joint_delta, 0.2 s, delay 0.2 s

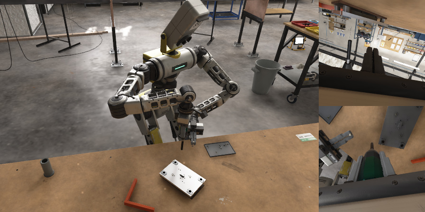R joints 87 58 -77 117 93 -100 26, 391 -234 202, 1 0 -100, 53 -85 0, 35. L joints 60 11 -113 104 -40 -60 -74, 393 -153 91, 70 -70 -11, 71 71 0, 2. Torso joints 370. Base. Camera 944 -883 925, -62 55 -57, 65 76 2

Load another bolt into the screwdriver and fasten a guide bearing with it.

R548373511459539465595490 L498499499497498501502498 T501 B500500500
